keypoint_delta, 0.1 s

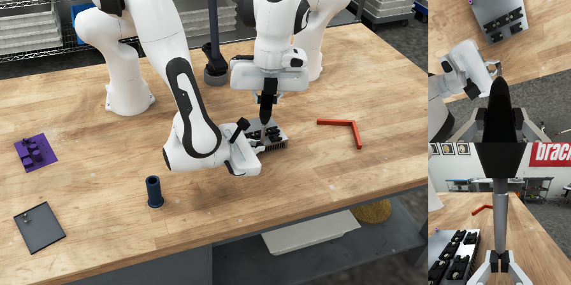R 135 810 864, 95 10 31, 31 0 -95, 3. L 143 640 866, -1 100 -9, 100 0 -4, 34. Camera 917, 0 68 74, 100 0 0

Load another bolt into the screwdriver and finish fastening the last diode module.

R500498500499499504501499495 L500505501469500501536500499
